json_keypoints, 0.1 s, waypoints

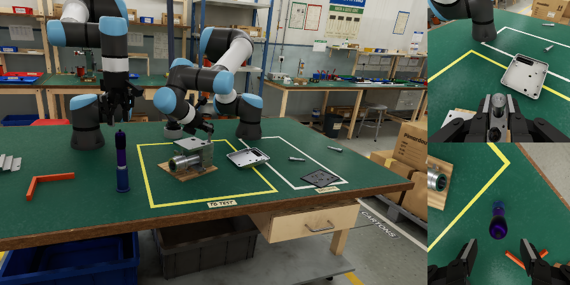R 511 -281 264, 0 0 -100, 71 -71 0, 58. L 408 55 175, -46 70 -55, 83 56 2, 19. Camera 1445 -292 544, -88 32 -36, 32 95 7
{"right": {"points": [510.7, -281.1, 383.5, 483.2, -253.2, 263.6, 538.4, -308.5, 263.5]}, "left": {"points": [463.3, -28.4, 240.9, 424.1, 66.2, 175.3, 391.9, 44.4, 174.6]}}

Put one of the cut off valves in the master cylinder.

{"right": {"points": [510.3, -280.8, 382.9, 483.4, -252.7, 262.9, 538.5, -308.2, 263.0]}, "left": {"points": [462.5, -28.2, 239.9, 416.4, 60.9, 173.2, 399.6, 49.7, 172.9]}}
